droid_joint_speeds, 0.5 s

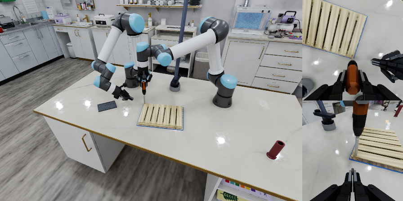R joints -20 6 131 93 60 28, 374 -262 83, -39 68 -62, 87 50 0, 2. L joints 53 20 87 108 90 -97, 332 -158 210, 1 -1 -100, 51 -86 1, 29. Camera 1223 292 805, -73 -32 -60, -39 92 -3

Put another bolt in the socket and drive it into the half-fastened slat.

[0.00, 0.00, 0.00, 0.00, 0.00, 0.00, 1.00, 0.00, 0.00, 0.00, 0.00, 0.00, 0.00, 0.88]
